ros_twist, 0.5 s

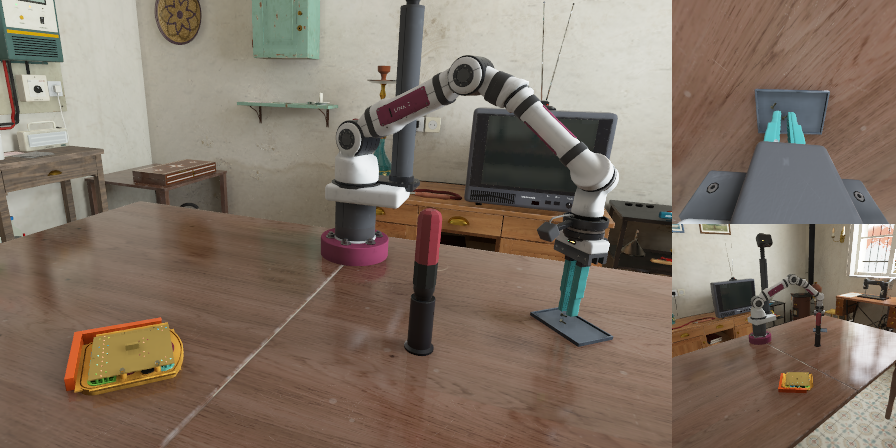R 172 473 34, 1 0 -100, 80 60 1, 9. Camera 1018 343 416, -89 -34 -30, -37 93 2

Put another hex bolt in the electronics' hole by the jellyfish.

twist: {linear: {x: -0.030, y: 0.023, z: 0.033}, angular: {x: -0.01, y: 0.00, z: -1.11}}
gripper: {position: 0.010}
